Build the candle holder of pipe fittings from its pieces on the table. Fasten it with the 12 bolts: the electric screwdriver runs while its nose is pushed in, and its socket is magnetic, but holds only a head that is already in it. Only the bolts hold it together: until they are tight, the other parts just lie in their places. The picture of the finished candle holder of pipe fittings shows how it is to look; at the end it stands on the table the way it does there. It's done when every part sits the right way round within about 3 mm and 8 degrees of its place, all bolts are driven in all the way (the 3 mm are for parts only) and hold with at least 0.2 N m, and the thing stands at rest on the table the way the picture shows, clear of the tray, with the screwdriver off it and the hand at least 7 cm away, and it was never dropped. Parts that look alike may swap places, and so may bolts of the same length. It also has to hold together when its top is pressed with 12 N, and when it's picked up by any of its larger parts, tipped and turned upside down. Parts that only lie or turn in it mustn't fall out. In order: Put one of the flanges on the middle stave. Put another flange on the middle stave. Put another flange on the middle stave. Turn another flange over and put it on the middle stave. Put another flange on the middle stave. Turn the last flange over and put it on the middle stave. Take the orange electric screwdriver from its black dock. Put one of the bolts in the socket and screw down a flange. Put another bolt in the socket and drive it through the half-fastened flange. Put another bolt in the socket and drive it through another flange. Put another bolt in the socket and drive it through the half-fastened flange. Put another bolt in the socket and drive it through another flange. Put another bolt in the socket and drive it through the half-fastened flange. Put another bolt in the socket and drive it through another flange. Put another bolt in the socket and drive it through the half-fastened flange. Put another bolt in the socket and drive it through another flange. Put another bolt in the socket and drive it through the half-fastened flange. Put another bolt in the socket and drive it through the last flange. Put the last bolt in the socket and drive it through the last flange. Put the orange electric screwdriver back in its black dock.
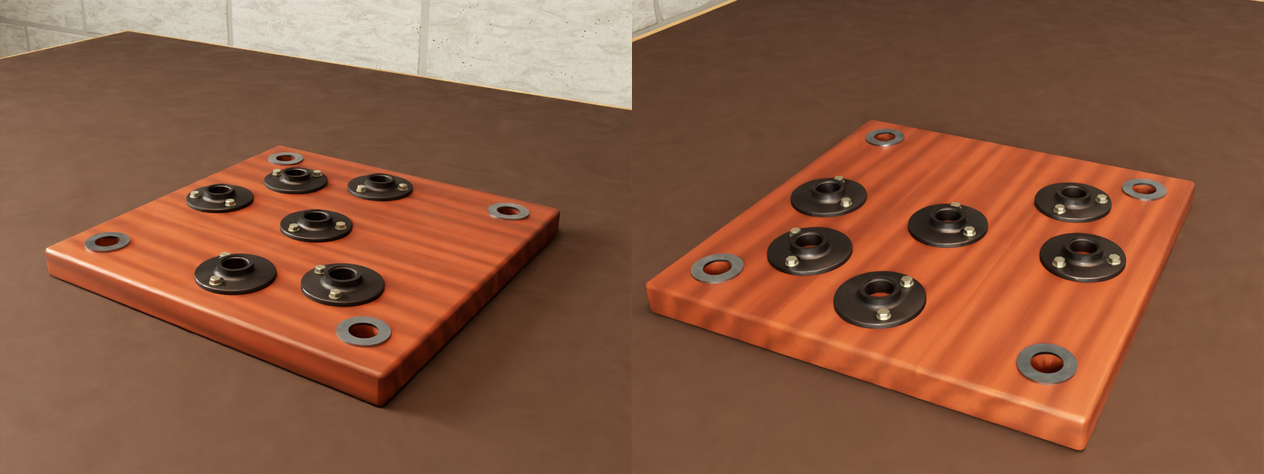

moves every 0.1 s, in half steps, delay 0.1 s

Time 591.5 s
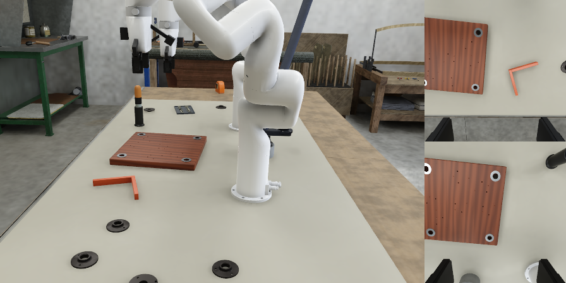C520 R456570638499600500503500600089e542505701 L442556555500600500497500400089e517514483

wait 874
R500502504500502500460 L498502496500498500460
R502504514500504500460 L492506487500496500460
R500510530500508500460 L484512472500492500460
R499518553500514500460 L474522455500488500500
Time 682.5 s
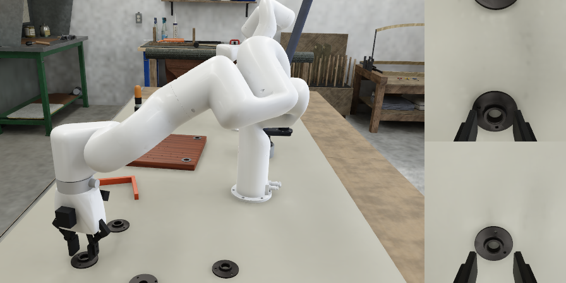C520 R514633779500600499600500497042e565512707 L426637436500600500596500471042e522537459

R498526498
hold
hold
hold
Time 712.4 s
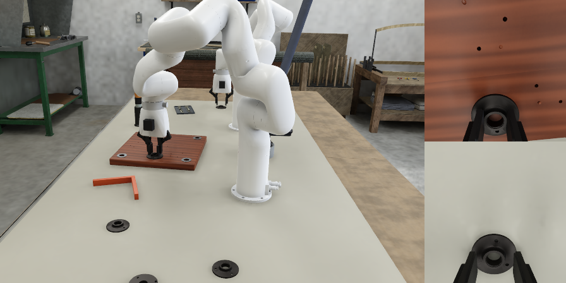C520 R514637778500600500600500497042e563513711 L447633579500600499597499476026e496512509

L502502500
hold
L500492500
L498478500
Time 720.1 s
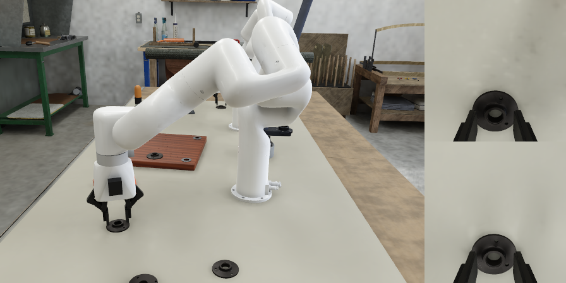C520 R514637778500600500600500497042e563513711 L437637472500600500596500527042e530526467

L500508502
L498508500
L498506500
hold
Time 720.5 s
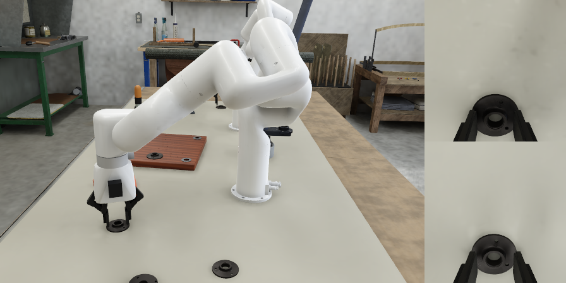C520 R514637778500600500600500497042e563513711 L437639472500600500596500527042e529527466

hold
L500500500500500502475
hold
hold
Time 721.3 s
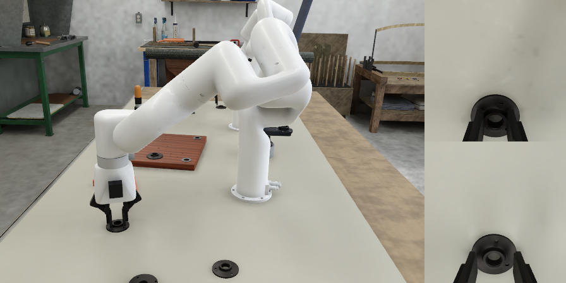C520 R514637778500600500600500497042e563513711 L437639472500600500596500527027e530527466

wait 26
L500494500
L500482500
L500460502
L501434506
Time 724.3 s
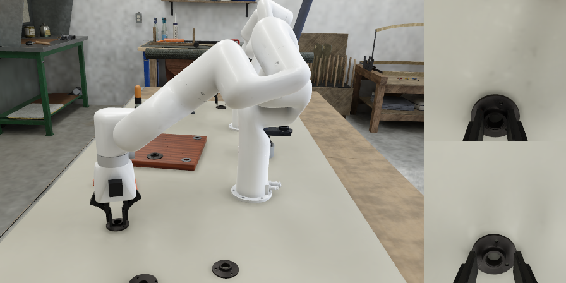C520 R514637778500600500600500497042e563513711 L437638472499600500596501527026e530526467

L501426524500508498500
L505434554500518498500
L510454583500526498500
L512476597500532498500
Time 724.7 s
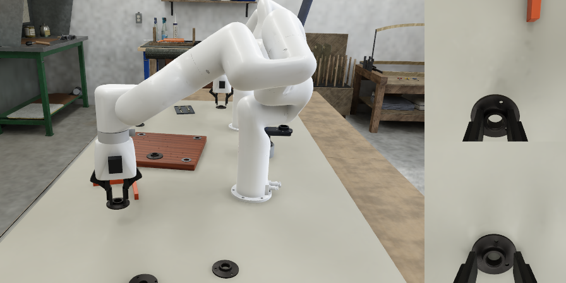C520 R514637778500600500600500497042e563513711 L438623478499600500598501521026e536522472

L513490603502534498500
L512492609502534500500e489504495
L511494607500534500500
L509496606500534500500
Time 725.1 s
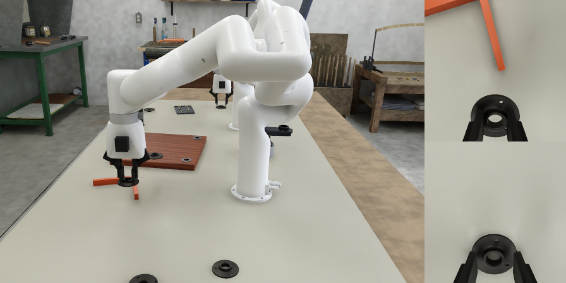C520 R514637778500600500600500497042e563513711 L440619501500600500600500496026e536521473

L509496604502534500500e466498500
L511498601502534500500
L511500603500534500500e453496508
L509500602500532500500
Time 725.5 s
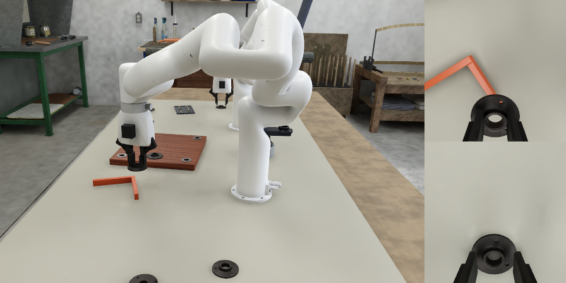C520 R514637778500600500600500497042e563513711 L443619524500600500595500470026e529520474

L509498604502532500500
L507496608502534500500e439490530
L507496604500534500500
L509496606500534500500
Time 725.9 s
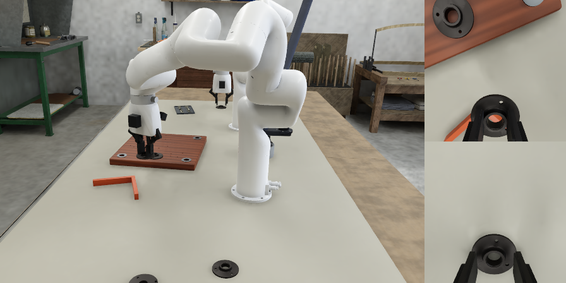C520 R514637778500600500600500497042e563513711 L445619547500600500585500447026e516517479

L511496601502532500500e443492545
L509498602502534500500
L508500600500534502500
L511500605502534502500e447500561
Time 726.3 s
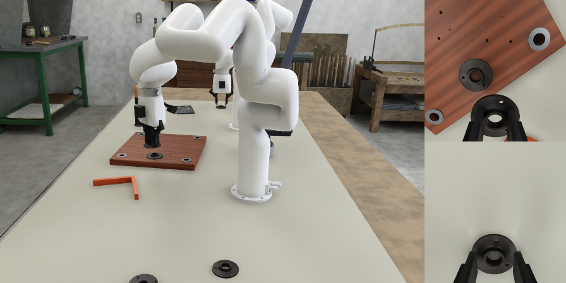C520 R514637778500600500600500497042e563513711 L447618570501600500568499427026e503515490

L511498601502532500500
L511496603502532500500
L510502594500528502500
L507518574500524502500
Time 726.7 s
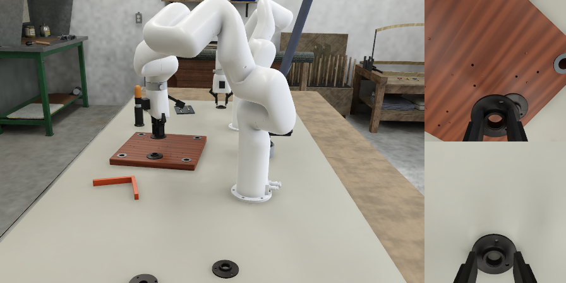C520 R514637778500600500600500497042e563513711 L450618593501600500548499412026e492516505

L504536550502516502500
L501548524502508502500
L499548510
L498538502
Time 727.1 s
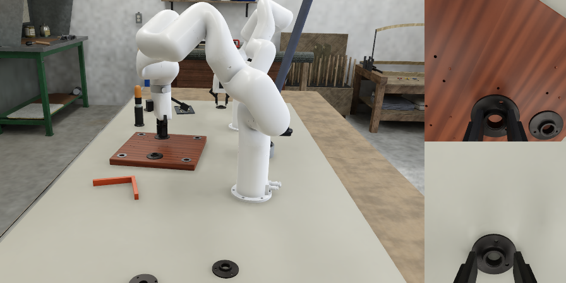C520 R514637778500600500600500497042e563513711 L451625605501600500536499407026e483520514

L500526500500500500500
hold
hold
L498500498
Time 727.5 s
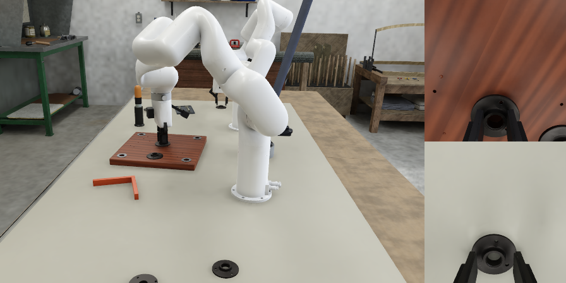C520 R514637778500600500600500497042e563513711 L451631606501600500535499406026e480522516

hold
hold
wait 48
L500502500502500500500
L500508498
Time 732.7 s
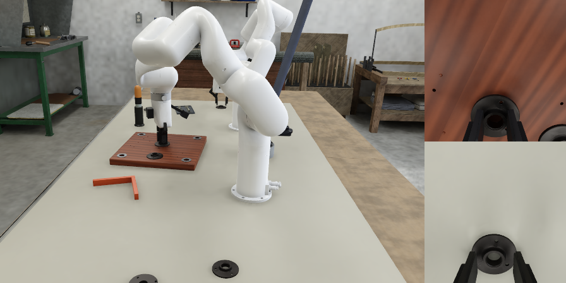C520 R514637778500600500600500497042e563513711 L451631605501600500535499406026e480522516

L500510498
L500510498
L500508498
L500508498
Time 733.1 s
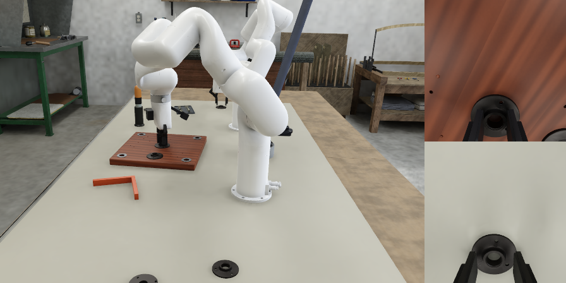C520 R514637778500600500600500497042e563513711 L451633605501600501535500406027e479523515

hold
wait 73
R498502500
R498508498
R498510496
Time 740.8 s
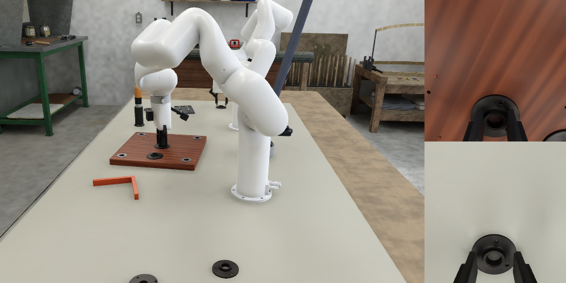C520 R514638778500600500600500497042e563513712 L451633605501600500535500406026e479523515

R500510498
hold
R500502500
R500500500500500500475
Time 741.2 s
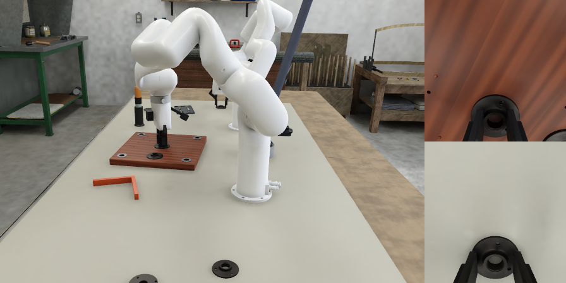C520 R513639778500600500600500497042e563514713 L451633605501600500535500406026e479523515

hold
hold
hold
hold
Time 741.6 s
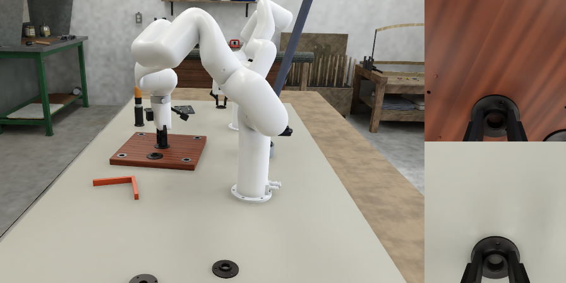C520 R513639778500600500600500497027e563514713 L451633605501600500535500406026e479523515

hold
hold
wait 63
L502504500500500500515
hold
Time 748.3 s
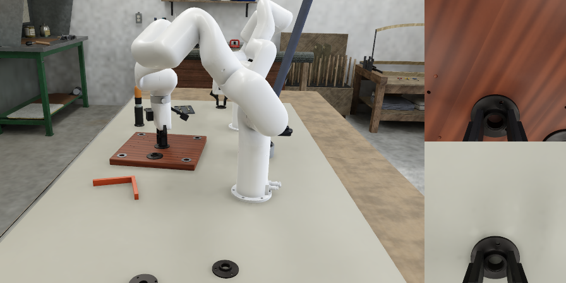C520 R513639778500600500600500497027e563514713 L451633605501600500535500406026e479523515

hold
hold
L500502500
hold
